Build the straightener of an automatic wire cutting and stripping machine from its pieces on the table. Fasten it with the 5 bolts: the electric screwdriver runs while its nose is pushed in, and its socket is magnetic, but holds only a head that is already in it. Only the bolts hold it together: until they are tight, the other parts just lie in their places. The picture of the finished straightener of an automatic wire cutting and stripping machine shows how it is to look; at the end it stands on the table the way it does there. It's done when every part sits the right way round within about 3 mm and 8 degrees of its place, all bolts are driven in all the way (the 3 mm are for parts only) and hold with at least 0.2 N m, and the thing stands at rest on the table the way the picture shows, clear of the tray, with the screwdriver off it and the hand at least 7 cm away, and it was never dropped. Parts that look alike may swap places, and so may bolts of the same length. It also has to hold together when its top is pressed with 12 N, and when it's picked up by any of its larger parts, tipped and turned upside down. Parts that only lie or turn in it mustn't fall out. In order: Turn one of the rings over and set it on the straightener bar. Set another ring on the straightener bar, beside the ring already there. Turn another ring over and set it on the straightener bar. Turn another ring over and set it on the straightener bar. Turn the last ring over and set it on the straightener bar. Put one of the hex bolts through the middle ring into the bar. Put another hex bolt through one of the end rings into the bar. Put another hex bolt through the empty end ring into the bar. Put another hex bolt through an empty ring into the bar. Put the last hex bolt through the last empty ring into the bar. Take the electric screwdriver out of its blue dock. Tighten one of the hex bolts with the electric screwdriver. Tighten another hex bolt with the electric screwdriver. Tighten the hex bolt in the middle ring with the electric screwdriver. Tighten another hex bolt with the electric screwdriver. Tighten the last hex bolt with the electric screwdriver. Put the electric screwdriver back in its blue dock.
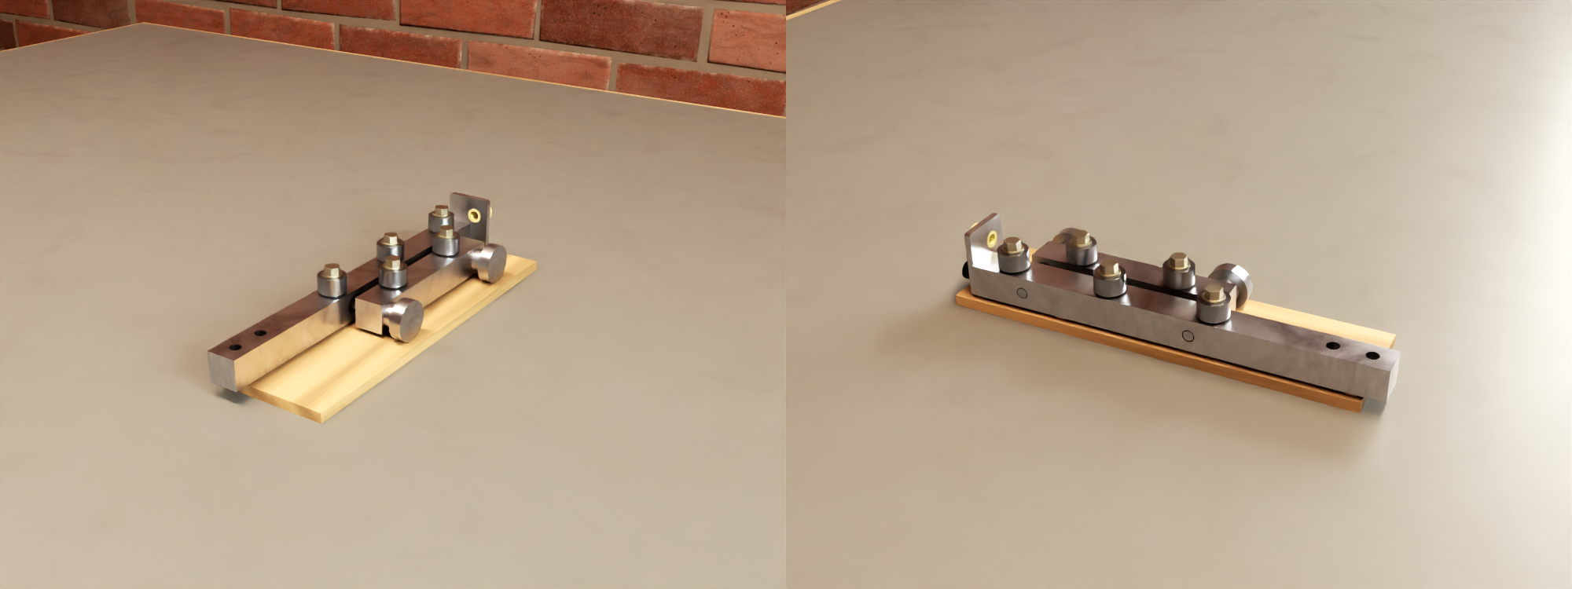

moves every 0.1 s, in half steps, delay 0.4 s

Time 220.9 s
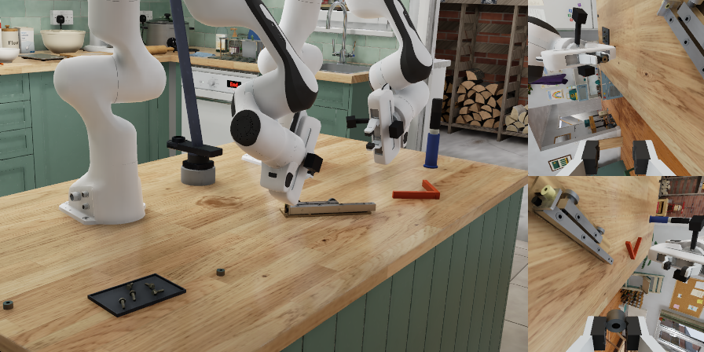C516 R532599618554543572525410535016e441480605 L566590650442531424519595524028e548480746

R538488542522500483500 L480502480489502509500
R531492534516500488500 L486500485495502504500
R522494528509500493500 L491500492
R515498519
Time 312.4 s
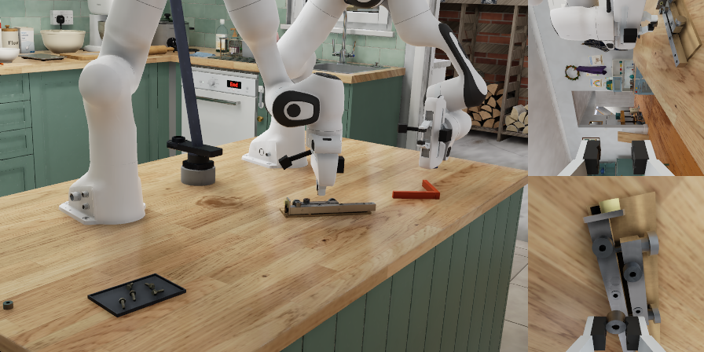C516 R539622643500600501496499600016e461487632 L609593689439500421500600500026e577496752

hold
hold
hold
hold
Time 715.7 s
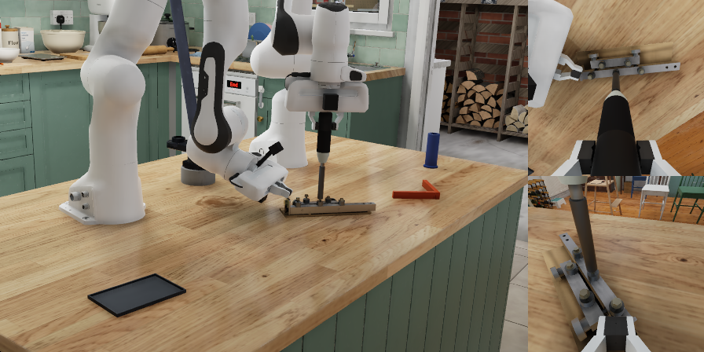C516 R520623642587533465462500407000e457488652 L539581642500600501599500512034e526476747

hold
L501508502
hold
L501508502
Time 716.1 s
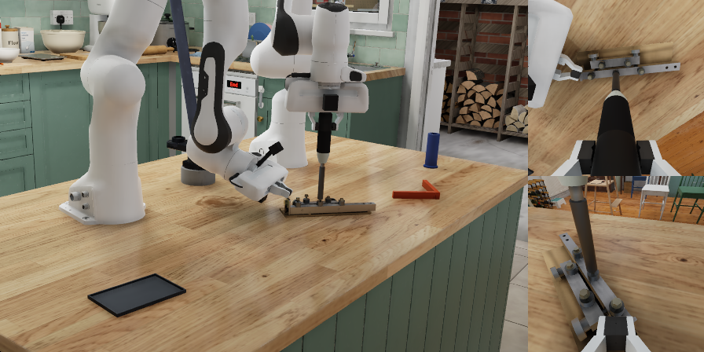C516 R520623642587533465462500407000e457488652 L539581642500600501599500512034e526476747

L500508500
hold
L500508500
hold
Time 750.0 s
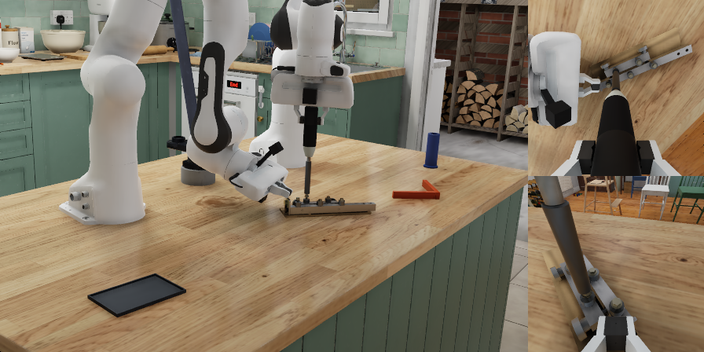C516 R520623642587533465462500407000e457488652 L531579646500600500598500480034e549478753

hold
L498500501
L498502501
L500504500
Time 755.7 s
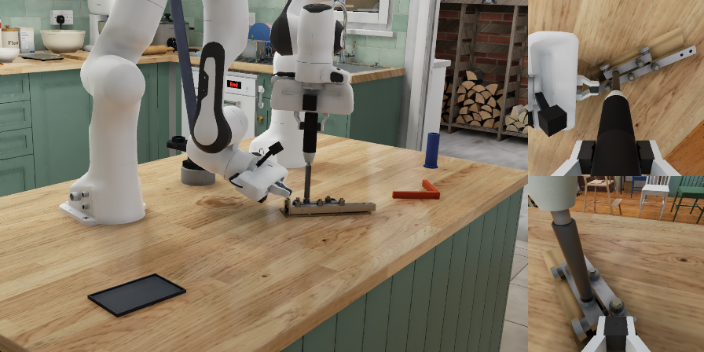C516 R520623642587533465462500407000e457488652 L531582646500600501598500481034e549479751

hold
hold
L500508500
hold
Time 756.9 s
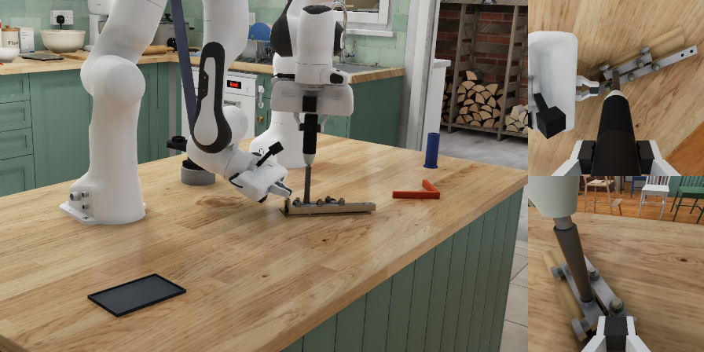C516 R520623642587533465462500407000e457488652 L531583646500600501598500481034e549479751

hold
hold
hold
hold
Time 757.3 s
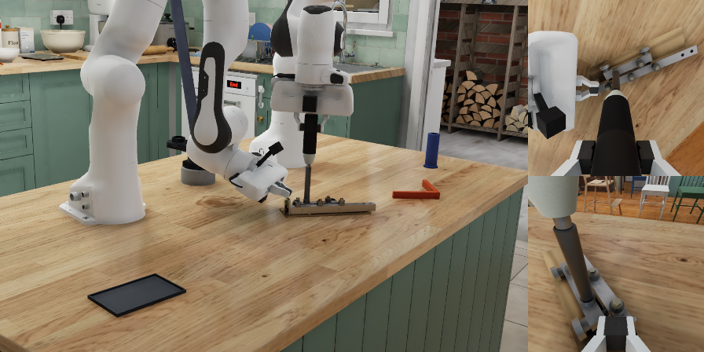C516 R520623642587533465462500407000e457488652 L531583646500600501598500480034e549479751

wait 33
L501504502
L500500500
L500498500
L500496500
L500494500
L500492500
L500486500
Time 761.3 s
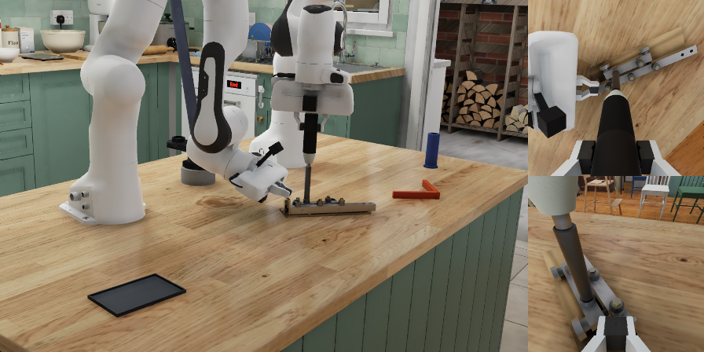C516 R520623642587533465462500407000e457488652 L531583646500600501598500480034e549479751

L500480500
L500480500500498500500
L499482498500494500500
L499480496500488500500
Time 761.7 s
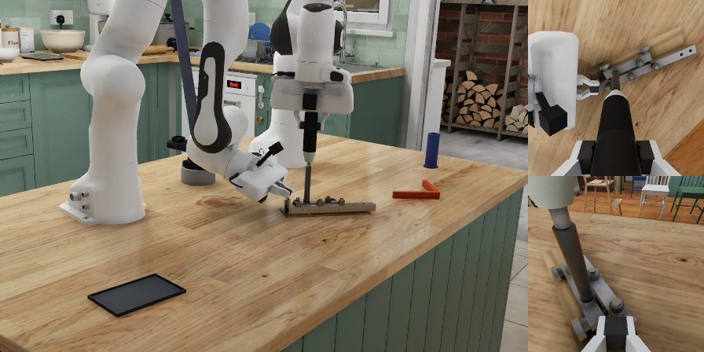C516 R520623642587533465462500407000e457488652 L531581646500600500598500480034e549479752

L494478492500484500500
L492480486500482500500
L486484478500480500500
L485488474500476500500
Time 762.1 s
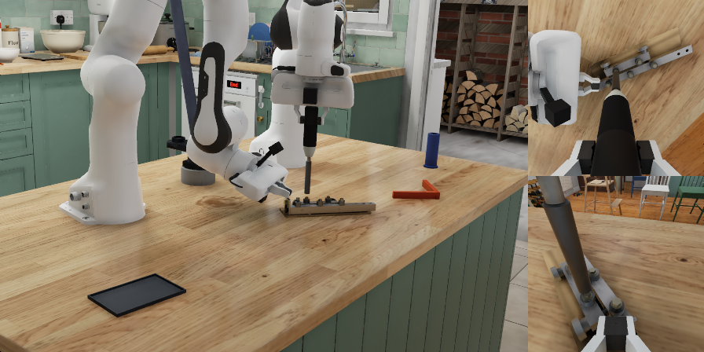C516 R520623642587533465462500407000e457488652 L531578646500600500598500482034e548478754

L483490472500476500500e494506477
L484494477500482500500e512510480
L489496483500488500500
L493500491499492498500e515508490
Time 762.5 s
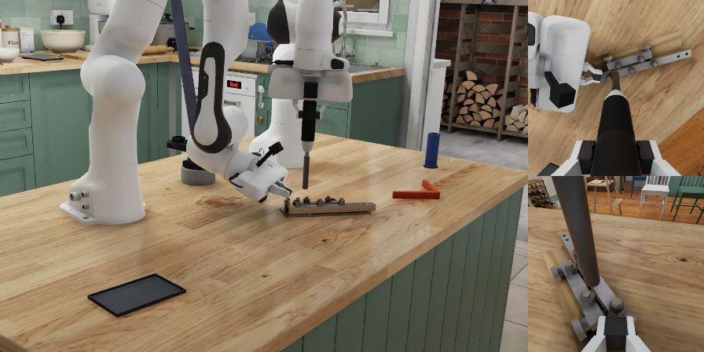C516 R520623642587533465462500407000e457488652 L529574643500600500600500496034e545477753

L495502494
L498502497500498500500
hold
hold
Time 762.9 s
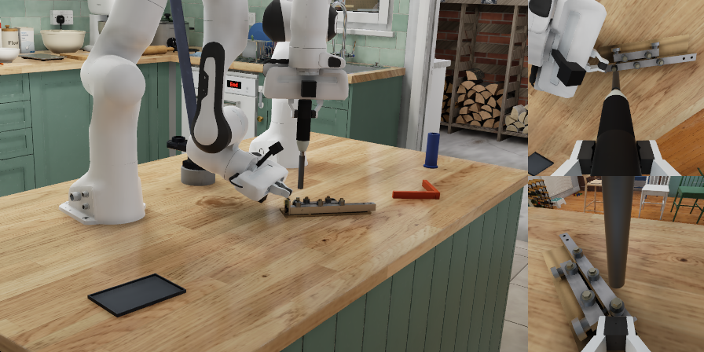C516 R520623642587533465462500407000e457488652 L526573638500600500600500510034e545478748

hold
hold
hold
hold
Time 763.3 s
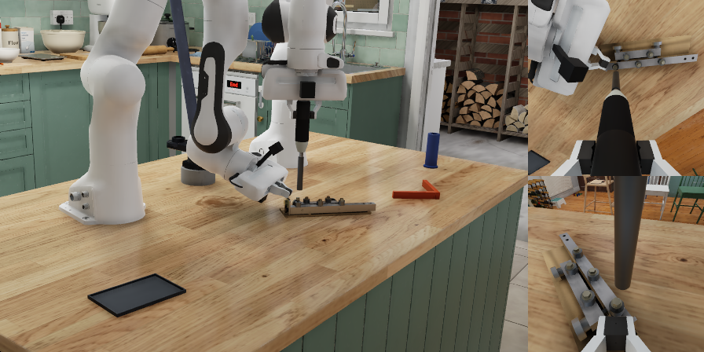C516 R520623642587533465462500407000e457488652 L525574637501600500599499512034e547479747

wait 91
L498502501e511504501
L498506507
L497512510e517504502
L496516508
L498518504
L498514501
L498508501
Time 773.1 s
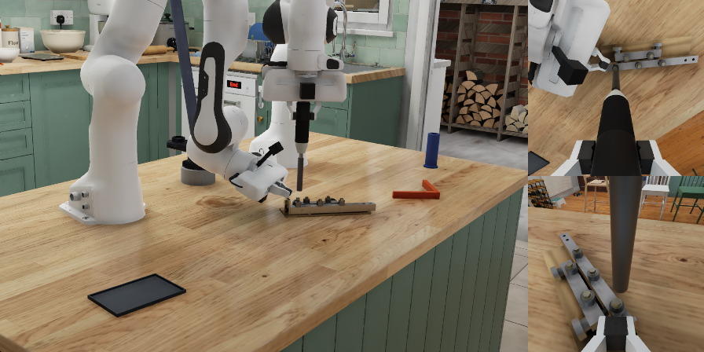C516 R520623642587533465462500407000e457488652 L525575638501600500599499512034e548480747

L500506500
L497504500
L500502500e510504497
L500500500
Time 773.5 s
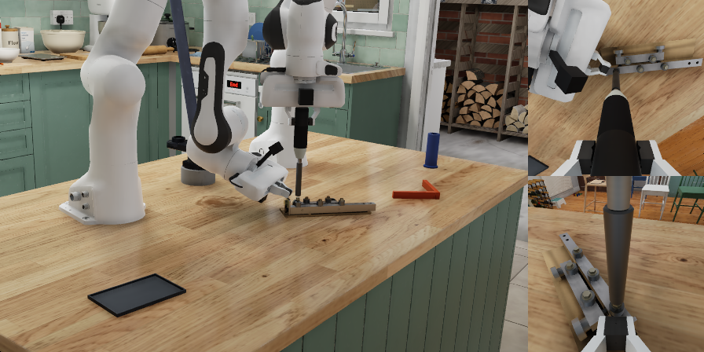C516 R520623642587533465462500407000e457488652 L524578639501600500599499512034e550481747

L502500499
Le494498499
L502500499
L502500499498500501500
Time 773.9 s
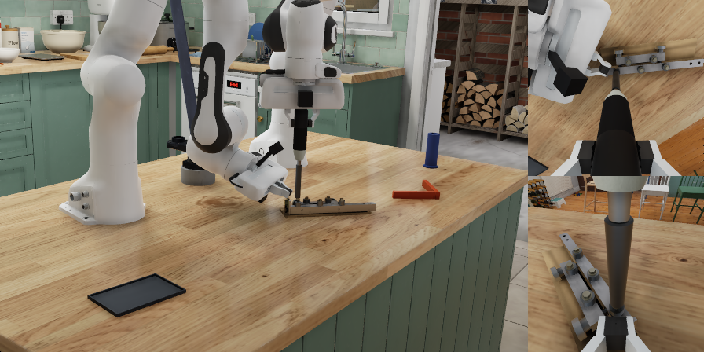C516 R520623642587533465462500407000e457488652 L524579639501600500599499512034e551481746

L503504498
L502506499
L500508500
L500510500
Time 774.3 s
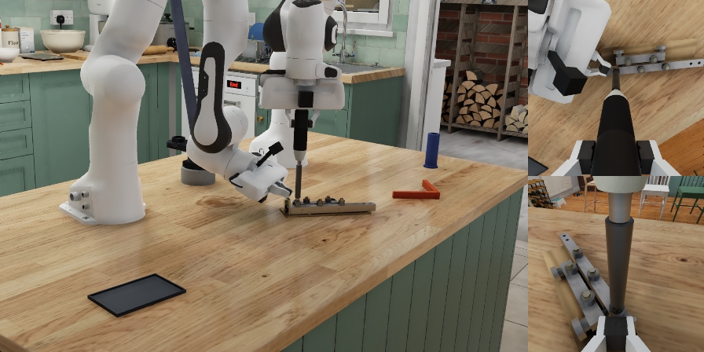C516 R520623642587533465462500407000e457488652 L524580639501600500599499512034e551481746

hold
hold
L504500499
L504498499
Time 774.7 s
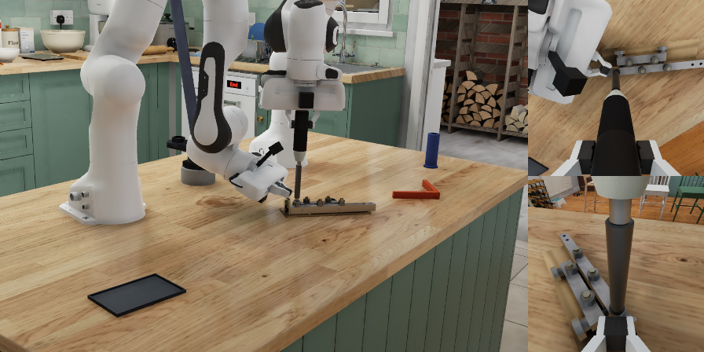C516 R520623642587533465462500407000e457488652 L524580639499600501599501512034e551482745

hold
hold
hold
hold
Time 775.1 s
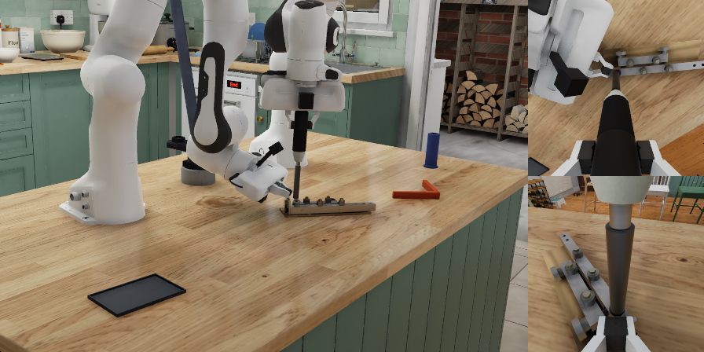C516 R520623642587533465462500407000e457488652 L524580639498600501599501512034e552482745

hold
hold
L503498500
hold
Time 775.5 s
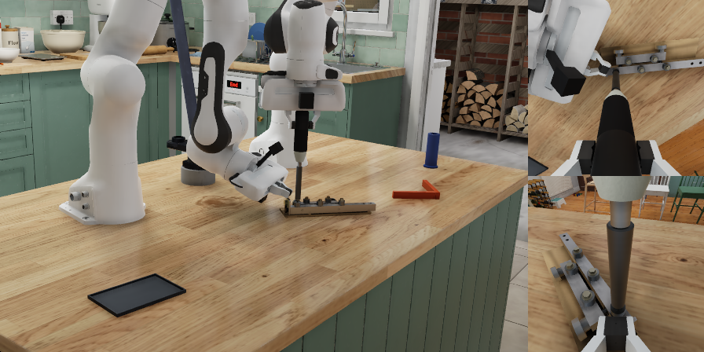C516 R520623642587533465462500407000e457488652 L525580639500600500599500512034e551482746

L503500500
L500500500
L497500500
hold
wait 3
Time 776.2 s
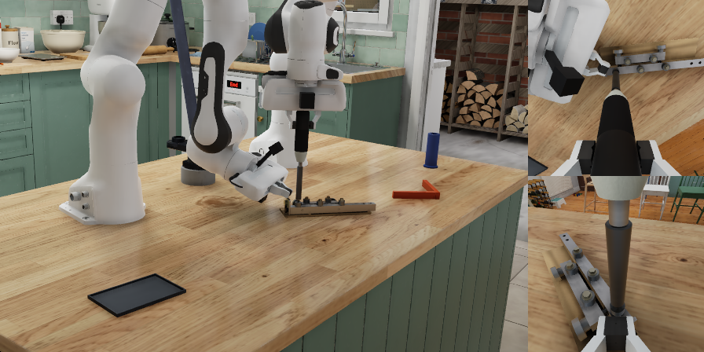C516 R520623642587533465462500407000e457488652 L525580639500600500599500512034e551482746

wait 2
L501500502
L500498503
L498498501
L496498498
L498498494
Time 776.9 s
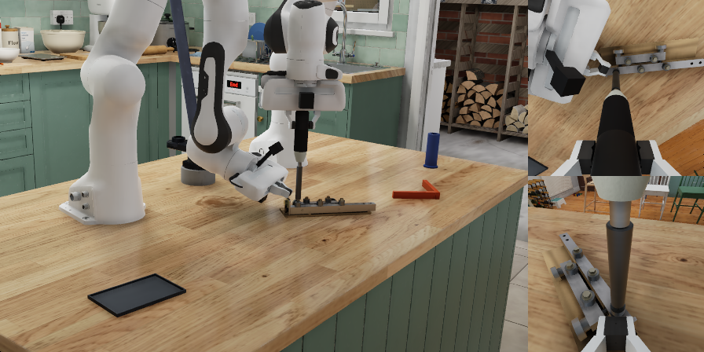C516 R520623642587533465462500407000e457488652 L525580639500600500599500512034e551482746

L502500496
L504500502
L502500506
L500500503
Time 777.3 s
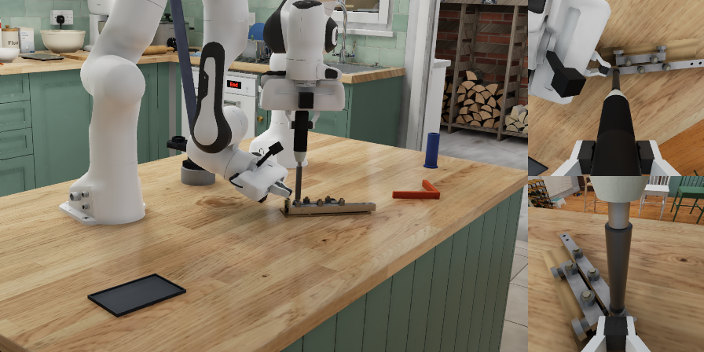C516 R520623642587533465462500407000e457488652 L524580639501600500599499512034e551481746

hold
hold
hold
hold
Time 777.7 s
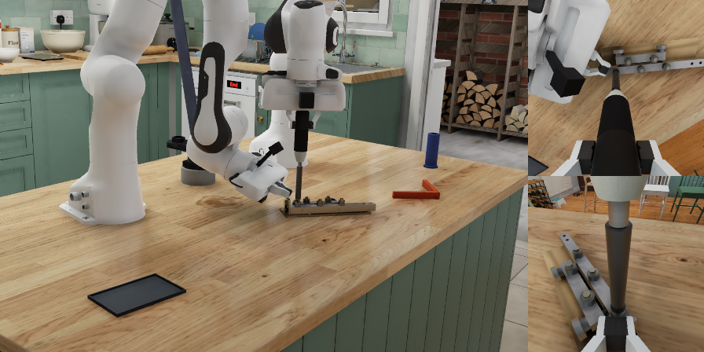C516 R520623642587533465462500407000e457488652 L525580639500600499599500512034e551481746

hold
L500500500
L500502500
L500504500
L500506500
L500508500
L498508501
L498508501
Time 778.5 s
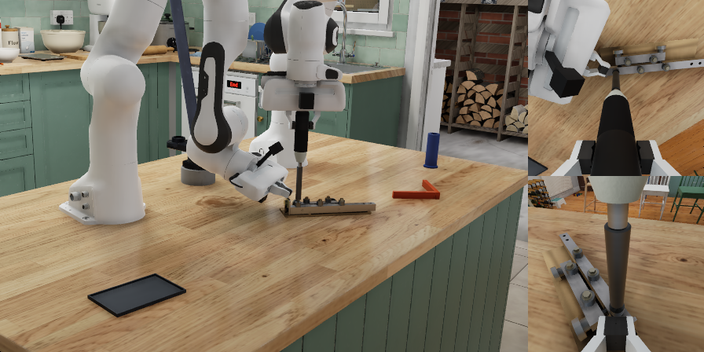C516 R520623642587533465462500407000e457488652 L525581639500600500599500512034e551481746

hold
hold
hold
hold
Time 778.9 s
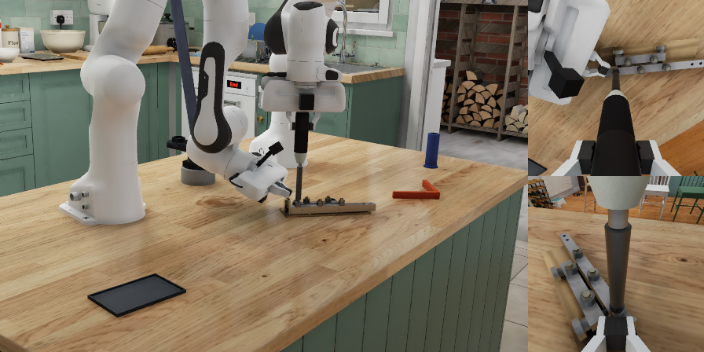C516 R520623642587533465462500407000e457488652 L525581639501600500599499512034e551482745

L500506500
hold
hold
L498506501
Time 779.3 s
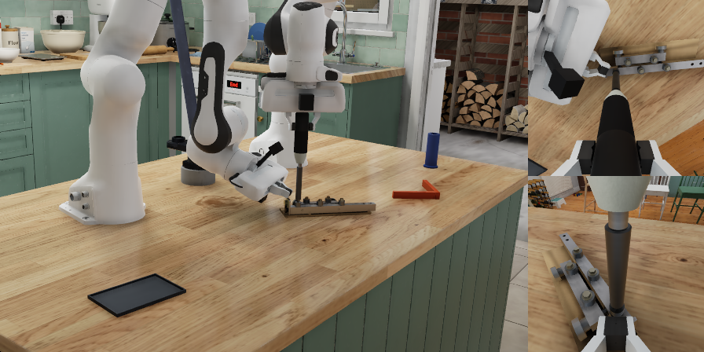C516 R520623642587533465462500407000e457488652 L525581639501600500599499512034e551482745

L498508501
hold
hold
L500506500
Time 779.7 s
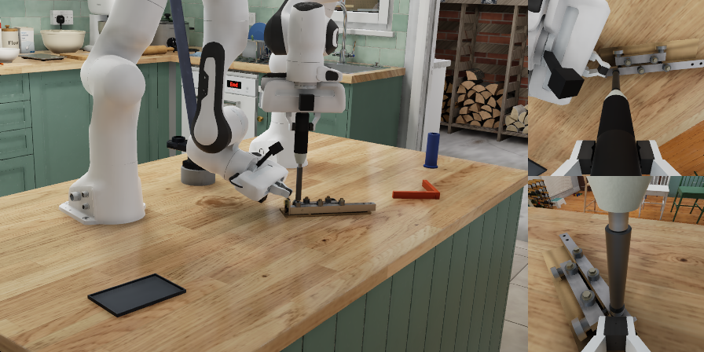C516 R520623642587533465462500407000e457488652 L525581639500600500599500512034e551482745

L500508500
hold
hold
hold
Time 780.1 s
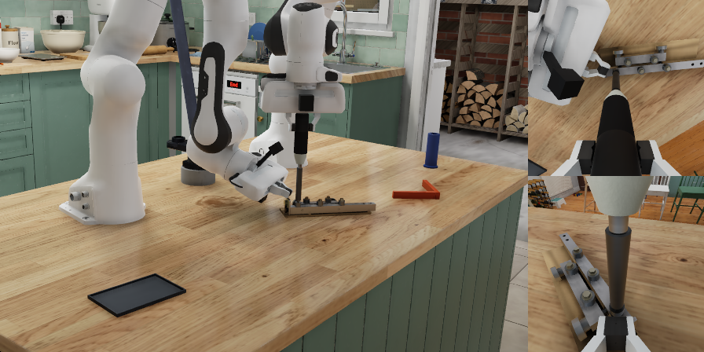C516 R520623642587533465462500407000e457488652 L525582639501600500599499512034e551482745

L500508500
hold
L500508500
hold
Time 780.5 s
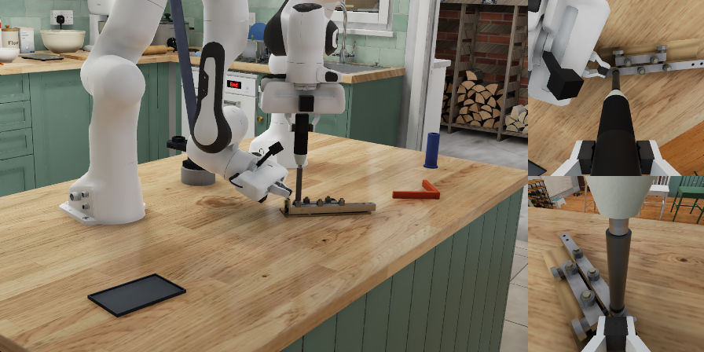C516 R520623642587533465462500407000e457488652 L525582639501600500599499512034e551482745

L498508501
hold
hold
L500508500
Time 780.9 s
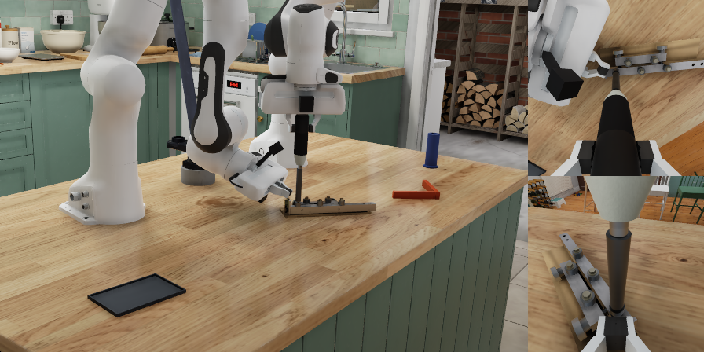C516 R520623642587533465462500407000e457488652 L525582639500600500599499512034e551482744

hold
hold
L498506501
hold
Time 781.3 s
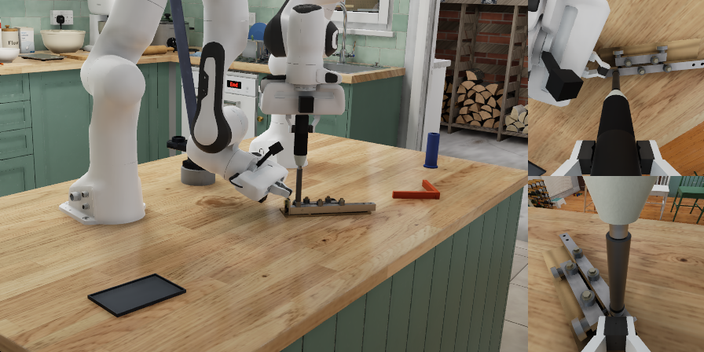C516 R520623642587533465462500407000e457488652 L525583639501600500599499512034e551482744

L498508501
L500508500
hold
hold
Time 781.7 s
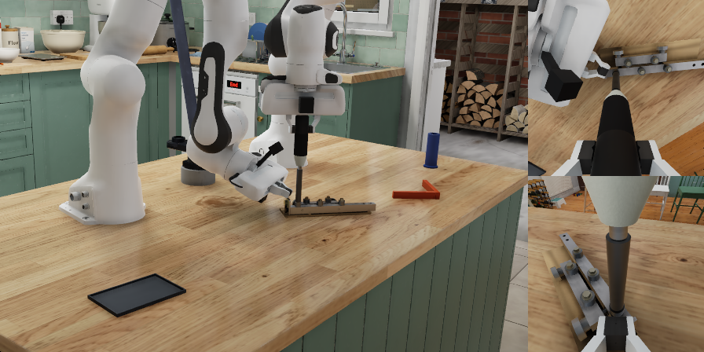C516 R520623642587533465462500407000e457488652 L525583639501600500599499513034e551482744

hold
hold
hold
hold
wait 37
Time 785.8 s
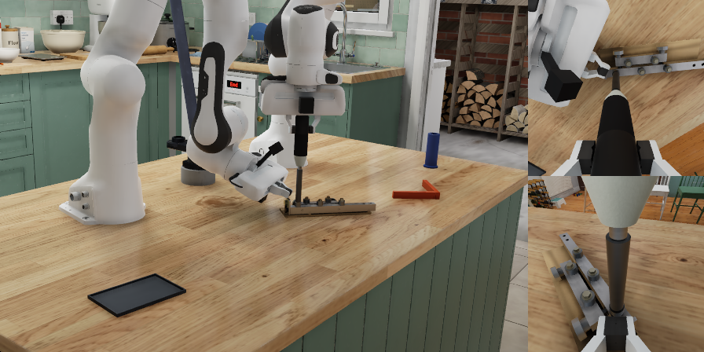C516 R520623642587533465462500407000e457488652 L525583639500600500599500512034e551482744

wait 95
L500502500
L500498500
L500494500
L498490501
L498488501
L499478498
L500468497
L513462497
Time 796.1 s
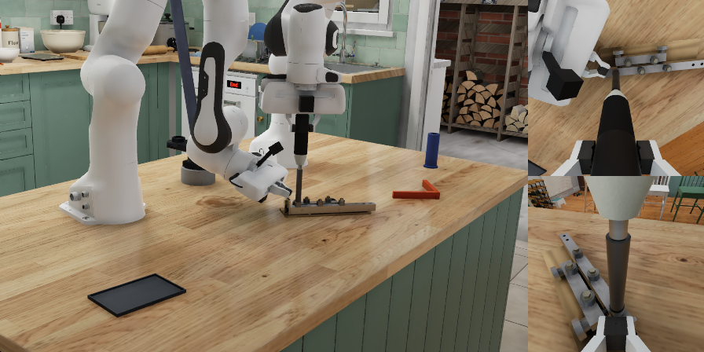C516 R520623642587533465462500407000e457488652 L525582639500600500599500512034e551482745

L529460498501498502500
R499502498 L553460499501496502500
R499492498 L575460502502492499500
R499480498501502502500 L593462506502490499500
